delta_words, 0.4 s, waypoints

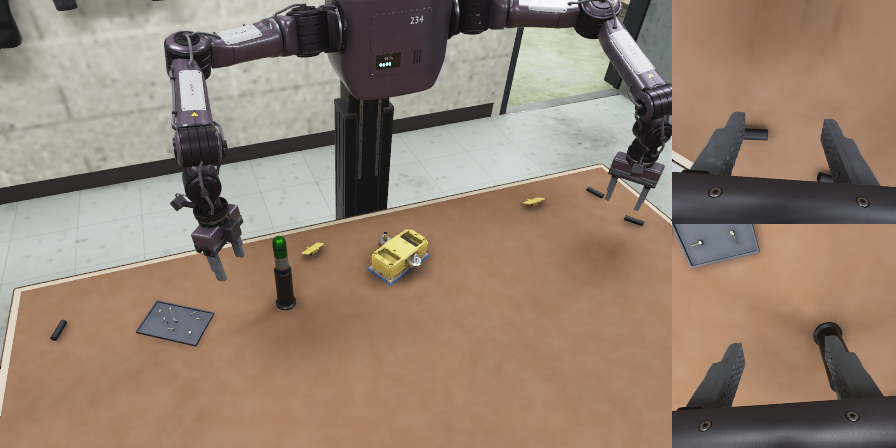R -233 814 823, 13 99 -5, 38 -1 93, 66. L 745 880 1117, 0 100 -1, -80 1 60, 62. Base. Camera 1736, -1 65 76, 100 1 0

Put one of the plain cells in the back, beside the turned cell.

R right 0 L right 70 down 15 away 13 ccw 1 close 3 B500500500
